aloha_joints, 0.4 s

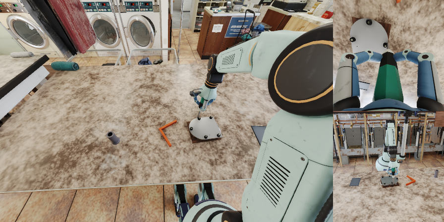R joints 3 15 97 3 58 11, 467 -15 153, -2 4 -100, 96 -27 -3, 29, tips 0 -23 132, 19 9 132, -19 12 132. Torso joints 155. Base. Camera 57 207 639, 62 -3 -79, -4 -100 0
[0.054, 0.259, 1.692, 0.057, 1.013, 0.187, 0.20, 0.000, -0.023, 0.132, 0.019, 0.009, 0.132, -0.019, 0.012, 0.132, 0.155, 0.000, 0.000, 0.000]

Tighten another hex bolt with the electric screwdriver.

[0.054, 0.257, 1.691, 0.057, 1.015, 0.187, 0.10, 0.000, -0.005, 0.120, -0.007, -0.005, 0.110, 0.004, -0.002, 0.112, 0.155, 0.000, 0.000, 0.000]
